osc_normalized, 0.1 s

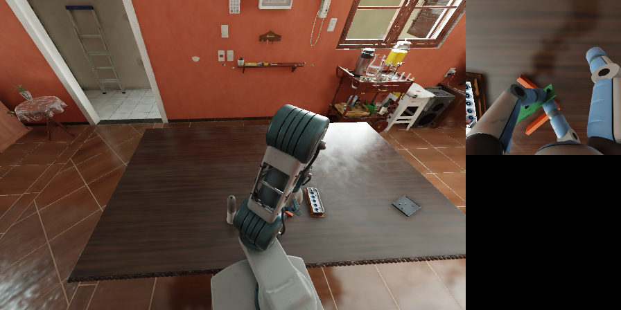R 370 -152 90, 1 -1 -100, 79 62 0, 0, tips 0 -7 157, 97 0 156, 0 8 157, -98 0 156. Base. Head -11 44. Camera 21 148 808, 70 -13 -70, -19 -98 0

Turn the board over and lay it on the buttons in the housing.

[0.031, 0.014, 0.000, 0.020, -0.003, 0.028, 1.00, 0.000, 0.000, 0.000, 0.000, 0.000, 0.000, 0.000, 0.000, 0.000, 0.000, 0.000, 0.000, 0.000, 0.000, 0.000, 0.000, 0.000]
